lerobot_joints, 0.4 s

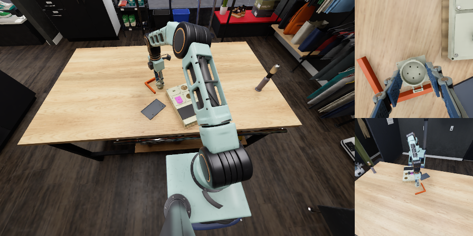R joints -7 61 22 60 -21 64 -92, 648 196 822, -1 0 -100, -87 -50 1, 50. Torso joints 307. Base. Camera -13 129 1427, 50 -5 -87, -9 -100 0
{"j1.pos": -7.1, "j2.pos": 60.7, "j3.pos": 21.9, "j4.pos": 59.5, "j5.pos": -21.3, "j6.pos": 63.5, "j7.pos": -91.8, "grip.pos": 36, "t1.pos": 307.4, "forward.pos": 0.0, "left.pos": 0.0, "turn_left.pos": 0.0}

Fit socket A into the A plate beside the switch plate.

{"j1.pos": -6.6, "j2.pos": 56.2, "j3.pos": 19.8, "j4.pos": 62.0, "j5.pos": -18.2, "j6.pos": 64.8, "j7.pos": -80.8, "grip.pos": 30, "t1.pos": 307.4, "forward.pos": 0.0, "left.pos": 0.0, "turn_left.pos": 0.0}
